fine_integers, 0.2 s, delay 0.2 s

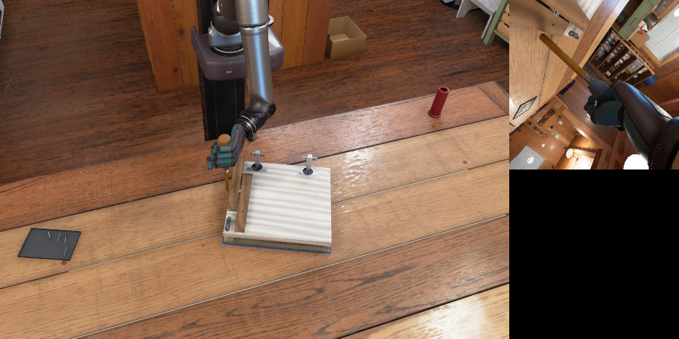R 528 -209 215, 0 -100 -5, 98 1 -21, 0, tips 35 63 103, 20 37 69, 5 35 70, -9 28 69, -21 27 69. Base. Camera 1362 -338 1087, -64 21 -74, 31 95 1
52821,-20855,21517,11382,14038,-13359,0,3511,6335,10272,1977,3697,6921,527,3484,7008,-864,2821,6931,-2080,2737,6865,0,0,0

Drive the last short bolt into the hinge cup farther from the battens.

54133,-17909,22844,11448,14055,-13308,0,3444,6505,10172,2056,4398,5622,386,4286,5610,-1036,4224,5032,-2266,4042,4769,-1,0,0
